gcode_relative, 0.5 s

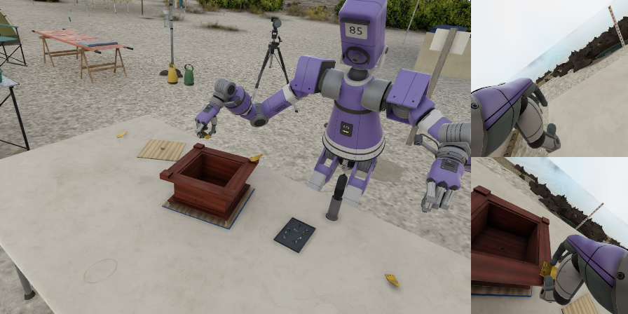R 458 -442 190, 2 -1 -100, 99 -12 2, 13, tips 17 28 106, 17 67 108, 6 45 63, -10 43 56. L 579 370 322, 35 2 -94, -94 -7 -35, 24, tips 16 -20 107, 16 -74 108, 6 -43 74, -10 -40 66. Base. Camera 1335 343 763, -71 -51 -49, -61 79 7

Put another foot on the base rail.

T1 G91 G1 X14.0 Y-24.5 Z-23.5 A0.3 B-0.6 C-20.4 S0.0
T2 G91 G1 X0.0 Y0.0 Z0.0 A0.0 B0.0 C0.0 S24.1
